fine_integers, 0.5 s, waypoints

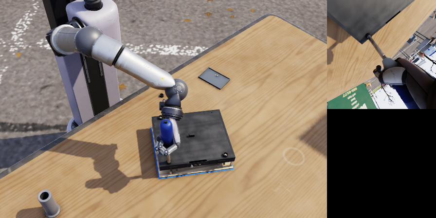R 633 -196 935, -3 -94 -33, 89 12 -44, 0, tips 33 51 87, 17 32 66, 4 31 65, -8 28 62. Base. Camera 1052 -541 1788, -48 43 -77, 66 75 1
63266,-19580,93506,11594,18414,-13292,0,3274,5114,8749,1683,3232,6593,449,3074,6545,-797,2767,6158,0,0,0

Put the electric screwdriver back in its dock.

63204,-19656,92856,11400,18294,-13604,0,2847,6226,8114,1683,3829,4292,566,3579,4153,-790,3569,3861,-85,96,0
